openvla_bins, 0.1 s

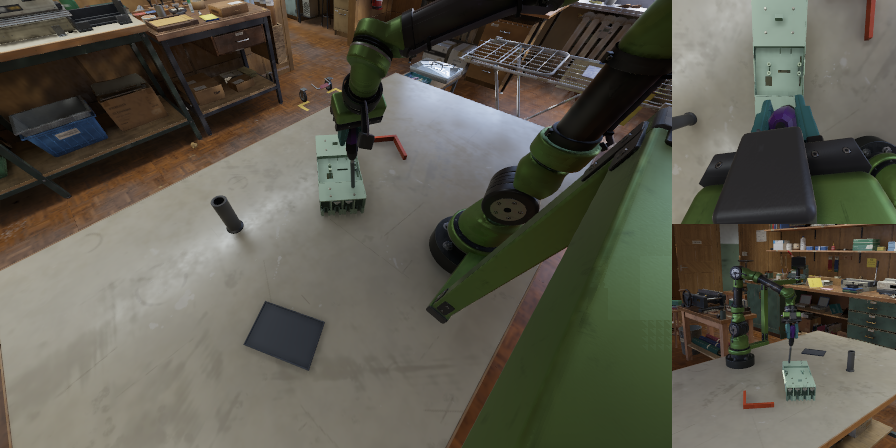R 33 -206 526, -8 16 98, 96 -25 12, 31. Camera 536, 0 -58 -81

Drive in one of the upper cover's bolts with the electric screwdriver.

127 131 127 133 130 127 0
